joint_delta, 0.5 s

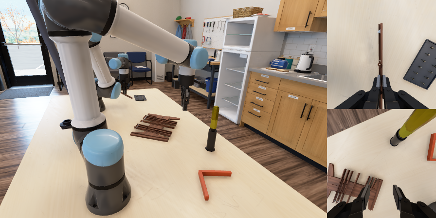R joints 13 -3 114 110 89 34, 461 -189 212, 0 0 -100, -36 -93 -1, 50. L joints -53 -28 150 123 90 -125, 306 529 88, 0 1 -100, 95 31 1, 3. Camera 39 -926 521, 36 85 -37, 92 -38 3

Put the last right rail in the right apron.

R404523376399503273500 L756494498487500814497
